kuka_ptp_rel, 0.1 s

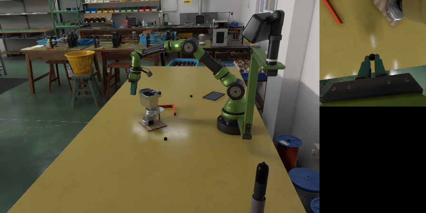R joints 11 44 -3 63 -16 75 -36, 564 -118 146, 18 0 -98, 0 100 0, 16. Camera 173 1244 648, 16 -91 -39, -99 -16 -4

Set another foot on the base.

PTP_REL {A1 -1.16, A2 -2.44, A3 -0.17, A4 1.01, A5 -0.87, A6 1.74, A7 0.49}
GRIP(0.1)
